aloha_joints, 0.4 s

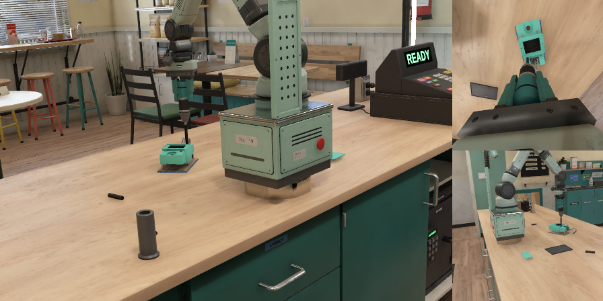R joints -8 27 -11 117 8 36 52, 423 -38 226, 0 0 -100, 87 50 0, 36. Camera -1038 1251 552, 68 -69 -26, -72 -69 -5
[-0.133, 0.480, -0.183, 2.036, 0.133, 0.631, 0.908, 0.39]

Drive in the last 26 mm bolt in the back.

[-0.132, 0.457, -0.183, 2.033, 0.135, 0.655, 0.907, 0.00]
